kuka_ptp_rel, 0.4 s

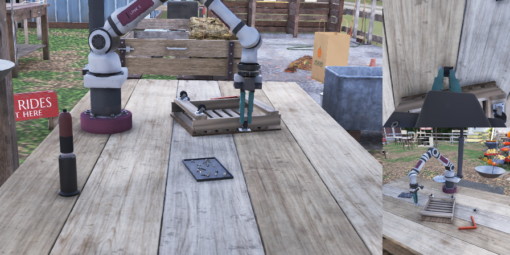R joints 16 46 85 -17 57 59, 449 -132 72, -1 -1 -100, -100 -1 1, 10. Camera 271 -1607 475, 1 96 -28, 100 0 2

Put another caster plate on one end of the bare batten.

PTP_REL {A1 -5.28, A2 3.33, A3 -11.64, A4 -3.82, A5 10.14, A6 -26.92}
GRIP(6.3)
